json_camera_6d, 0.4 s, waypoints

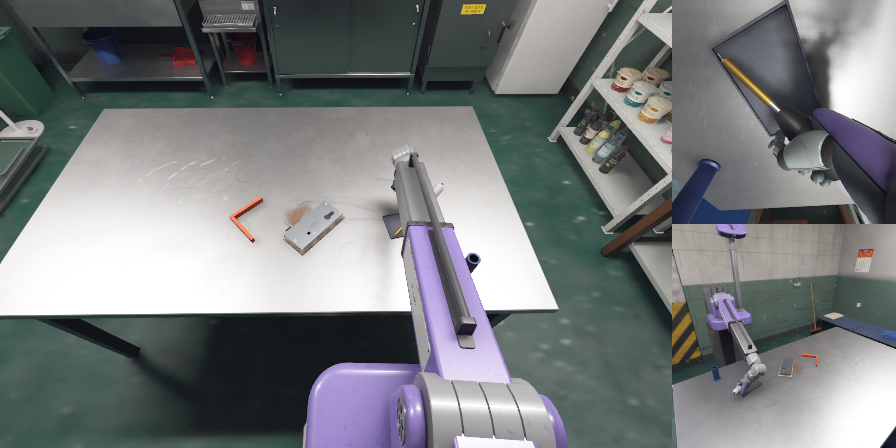R 332 -18 1049, 65 73 -22, -2 31 95, 0, tips 36 65 102, 19 31 74, 5 29 74, -8 26 69, -20 27 69. Base. Head 1 55. Camera 894, 0 -57 -82
{"arm": {"position": [0.332, -0.018, 1.049], "rotation": [-0.760, 0.613, -0.218, -0.024, 0.308, 0.951], "gripper": 0.000, "thumb": [0.036, 0.065, 0.102], "index": [0.019, 0.031, 0.074], "middle": [0.005, 0.029, 0.074], "ring": [-0.008, 0.026, 0.069], "little": [-0.020, 0.027, 0.069]}, "base": [0.000, 0.000, 0.000], "head": [0.017, 0.960]}

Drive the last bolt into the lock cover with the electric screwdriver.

{"arm": {"position": [0.336, -0.015, 1.044], "rotation": [-0.788, 0.585, -0.192, -0.010, 0.299, 0.954], "gripper": 0.000, "thumb": [0.034, 0.070, 0.099], "index": [0.019, 0.030, 0.064], "middle": [0.005, 0.029, 0.074], "ring": [-0.008, 0.028, 0.052], "little": [-0.017, 0.027, 0.052]}, "base": [0.000, 0.000, 0.000], "head": [0.016, 0.960]}
